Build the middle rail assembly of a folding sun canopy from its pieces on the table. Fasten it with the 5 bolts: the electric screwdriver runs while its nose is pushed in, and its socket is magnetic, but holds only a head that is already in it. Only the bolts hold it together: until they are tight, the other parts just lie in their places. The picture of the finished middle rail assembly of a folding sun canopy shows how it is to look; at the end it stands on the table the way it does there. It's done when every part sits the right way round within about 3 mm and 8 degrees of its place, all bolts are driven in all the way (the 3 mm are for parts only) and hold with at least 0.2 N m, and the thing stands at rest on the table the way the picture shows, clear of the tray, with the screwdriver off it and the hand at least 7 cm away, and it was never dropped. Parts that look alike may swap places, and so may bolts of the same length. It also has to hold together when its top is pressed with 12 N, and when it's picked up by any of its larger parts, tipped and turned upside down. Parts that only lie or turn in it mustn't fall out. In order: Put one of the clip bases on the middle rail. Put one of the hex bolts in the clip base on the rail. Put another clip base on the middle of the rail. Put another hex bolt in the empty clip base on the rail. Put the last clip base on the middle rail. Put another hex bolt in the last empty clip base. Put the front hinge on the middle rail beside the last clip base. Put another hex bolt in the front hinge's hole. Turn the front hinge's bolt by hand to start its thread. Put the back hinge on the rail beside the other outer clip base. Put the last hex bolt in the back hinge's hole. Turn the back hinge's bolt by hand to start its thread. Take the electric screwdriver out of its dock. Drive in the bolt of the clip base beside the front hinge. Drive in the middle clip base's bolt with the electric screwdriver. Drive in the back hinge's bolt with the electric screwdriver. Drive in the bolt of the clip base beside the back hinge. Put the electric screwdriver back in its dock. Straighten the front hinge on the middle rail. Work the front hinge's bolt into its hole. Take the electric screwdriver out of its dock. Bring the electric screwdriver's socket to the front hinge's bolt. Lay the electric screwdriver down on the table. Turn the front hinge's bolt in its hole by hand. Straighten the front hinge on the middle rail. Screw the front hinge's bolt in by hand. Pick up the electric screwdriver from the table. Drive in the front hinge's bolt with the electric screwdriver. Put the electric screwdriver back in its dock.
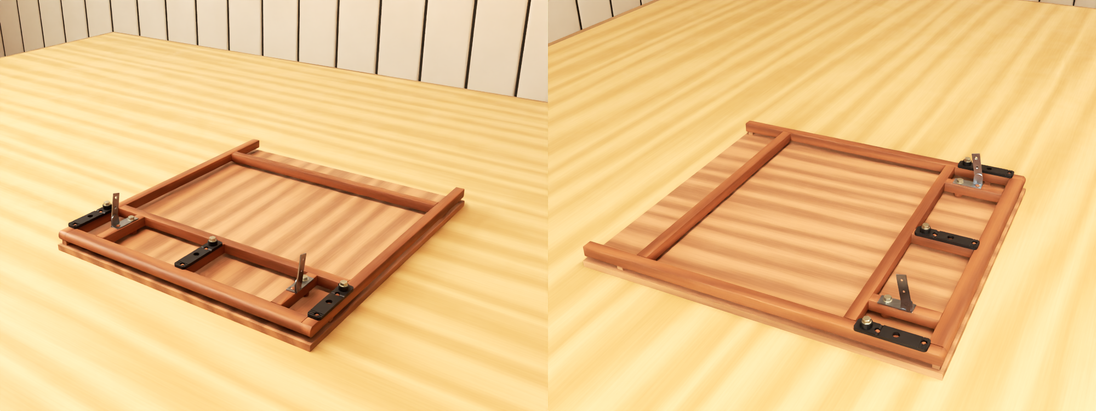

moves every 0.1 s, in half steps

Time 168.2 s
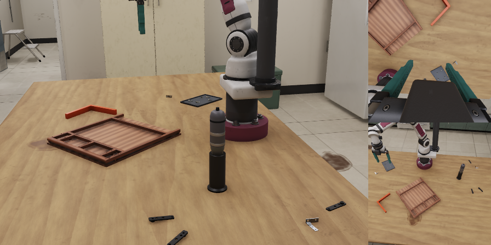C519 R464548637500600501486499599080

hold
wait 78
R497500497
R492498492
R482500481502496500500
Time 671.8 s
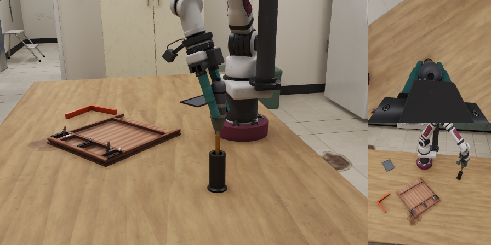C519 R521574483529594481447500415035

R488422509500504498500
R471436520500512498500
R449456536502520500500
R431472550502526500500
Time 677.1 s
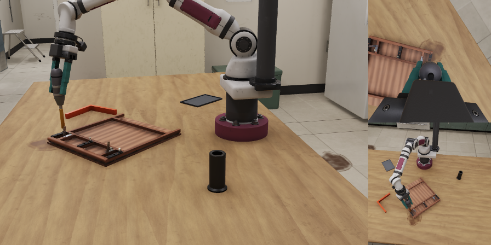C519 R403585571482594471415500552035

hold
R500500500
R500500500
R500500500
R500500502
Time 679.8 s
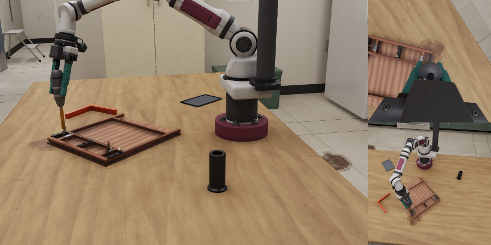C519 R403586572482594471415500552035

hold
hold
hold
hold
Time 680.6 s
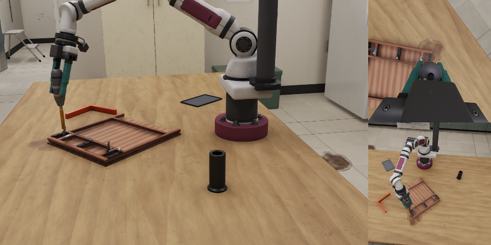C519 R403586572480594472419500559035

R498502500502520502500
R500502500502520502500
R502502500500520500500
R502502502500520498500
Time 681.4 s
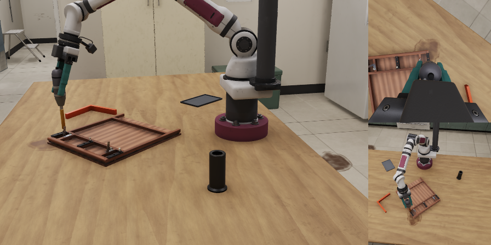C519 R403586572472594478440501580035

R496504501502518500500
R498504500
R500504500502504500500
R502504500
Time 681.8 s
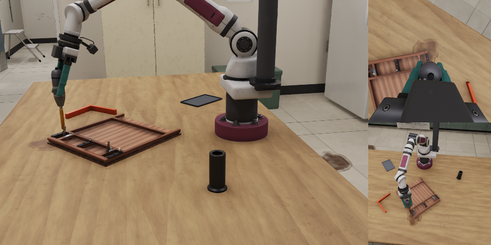C519 R403586572471594481445500584035

hold
hold
hold
hold
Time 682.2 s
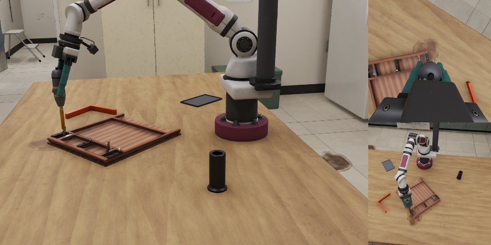C519 R403586572470594481445500584035

hold
hold
hold
hold
hold
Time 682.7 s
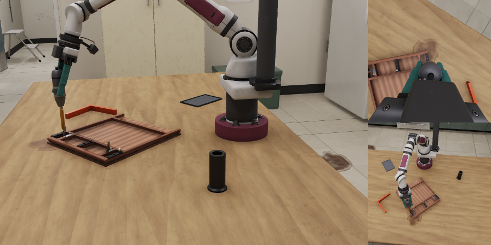C519 R403586572470594481445500584035

hold
hold
hold
R500502502500504498500
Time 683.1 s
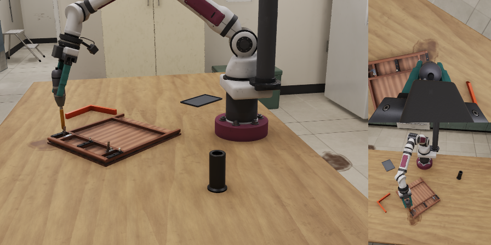C519 R403586572470594481445500584035

R500498502500512498500
R500498502502518500500
R498500498502518500500
R498500498500520500500
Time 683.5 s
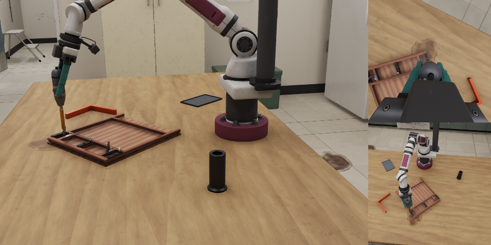C519 R403586572469594485455499589035

R502502498500520500500
R504502499500520500500
R504502501500520500500
R503502505500520498500
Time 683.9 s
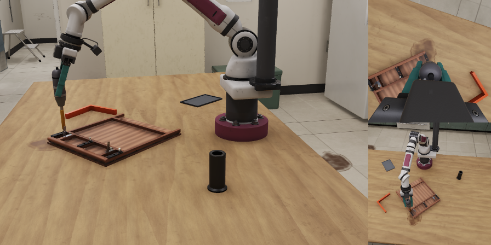C519 R403586572467594490468499595035

R499500506500520500500
R497500505500520500500
R493500503500518500500
R496502501500514500500
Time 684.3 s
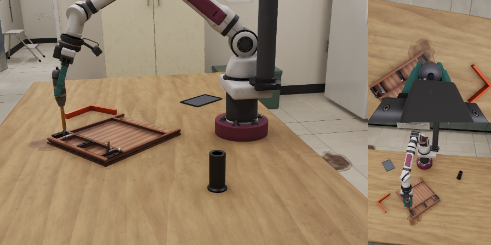C519 R403586573466594494482500598035

R500502498
hold
hold
hold
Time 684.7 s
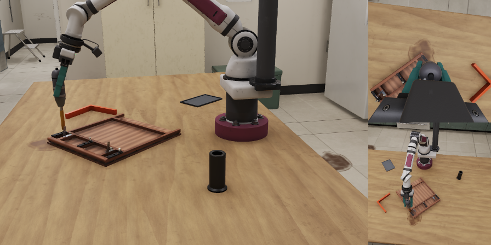C519 R403586573465594495485500599035

hold
hold
hold
hold
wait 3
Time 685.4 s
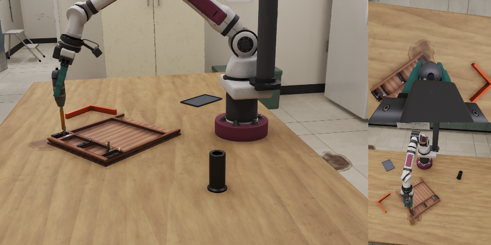C519 R403586573465594495485500599035

hold
hold
hold
hold
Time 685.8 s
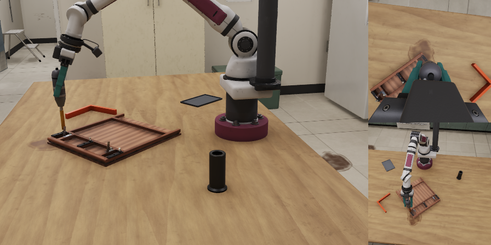C519 R403586573465594495485500599035

R500500500
R498500500
R498504500
R500508500
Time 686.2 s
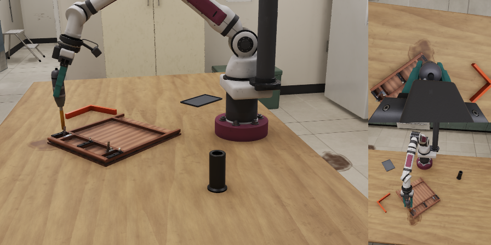C519 R403587573466594495485500599035

R500510502
R500510502
hold
hold
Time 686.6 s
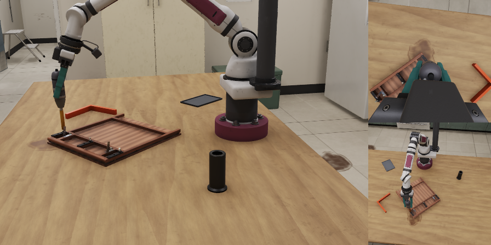C519 R402587573466594494485500599035

hold
R500508500
hold
hold
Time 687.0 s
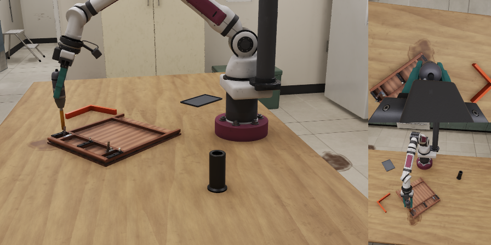C519 R403588573466594495485500599035

hold
hold
hold
hold
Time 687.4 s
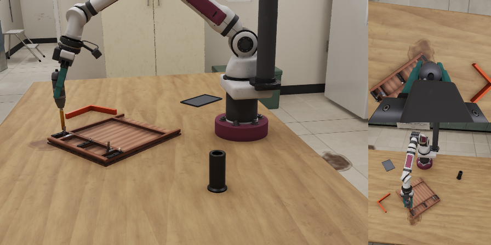C519 R403588573466594495485500599035

hold
hold
hold
hold
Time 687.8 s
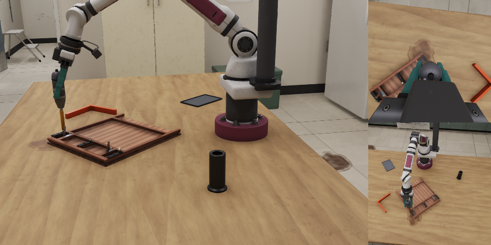C519 R403588573466594495485500599035

R500508500
hold
hold
hold
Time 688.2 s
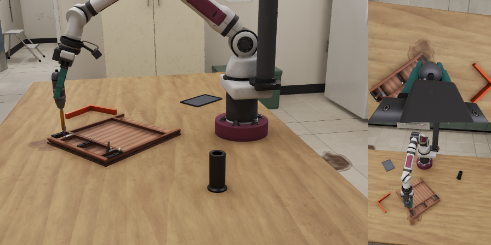C519 R403588573466594495485500599035

hold
hold
R500508500
hold
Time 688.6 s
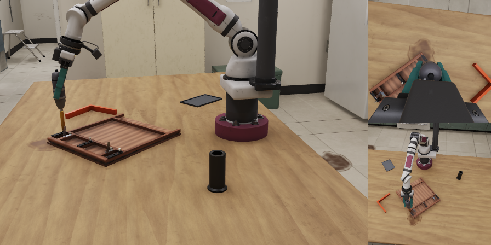C519 R403588573466594495485500599035

hold
R500506500
hold
hold
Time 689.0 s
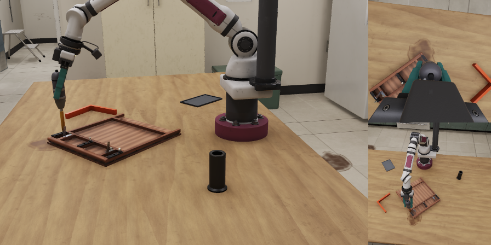C519 R403588573466594495485500599035

hold
hold
hold
R500508502
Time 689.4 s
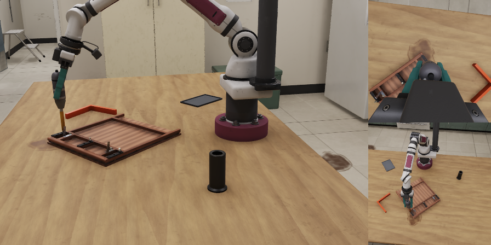C519 R403588573466594495485500599035

hold
hold
R500506500
hold
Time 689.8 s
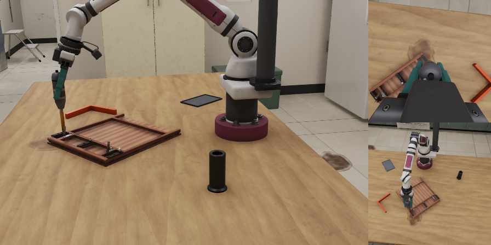C519 R403588573466594494485500599035

hold
hold
hold
hold
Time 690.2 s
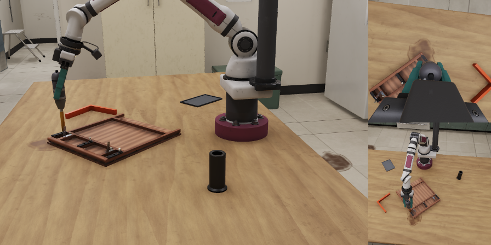C519 R403588573466594495485500599035

hold
hold
hold
hold
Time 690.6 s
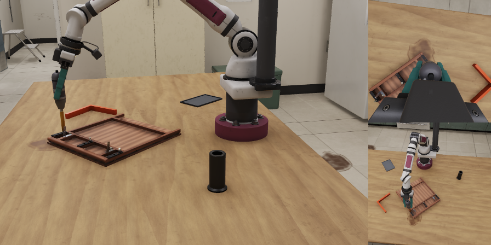C519 R403588573466594494485500599035

hold
R500508500
hold
hold
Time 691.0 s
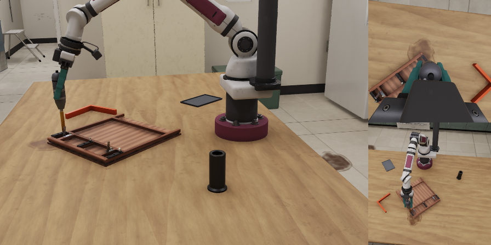C519 R403589573466594495485500599035

R498506500
hold
hold
hold
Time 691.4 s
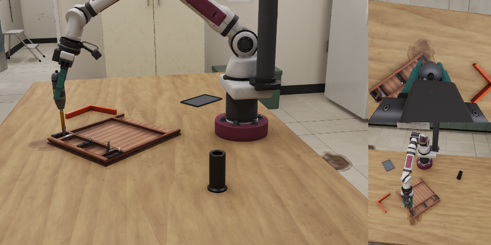C519 R402589573466594495485500599035

R498508500
hold
hold
hold
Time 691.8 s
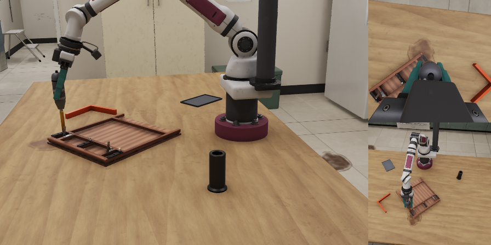C519 R402589573466594495485500599035

R500508500
hold
hold
R500508500
